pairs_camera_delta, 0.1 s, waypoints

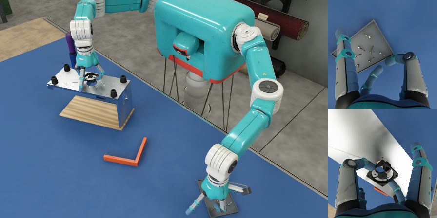R -294 -123 1227, 0 75 67, 95 20 -22, 44, tips 0 -28 111, 78 0 120, 0 28 111, -83 0 119. L 156 297 972, -1 75 67, 43 60 -67, 10, tips 0 17 110, 89 0 115, 0 -7 110, -89 0 115. Base. Camera 910, 1 -75 -66

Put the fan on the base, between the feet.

R: position x=+0 y=+6 z=+4 rotation rx=-0.2 ry=-0.7 rz=-0.5 grip=-14 thumb thumb_x=+0 thumb_y=+4 thumb_z=-1 index index_x=+0 index_y=+0 index_z=+0 middle middle_x=+0 middle_y=-6 middle_z=-3 ring ring_x=-4 ring_y=+0 ring_z=-3 | L: position x=+0 y=+0 z=+0 thumb thumb_x=+0 thumb_y=+0 thumb_z=+0 index index_x=+3 index_y=+0 index_z=-3 middle middle_x=+0 middle_y=-1 middle_z=-1 ring ring_x=-2 ring_y=+0 ring_z=-3 | base forward=+0 left=+0 turn_left=+0.0
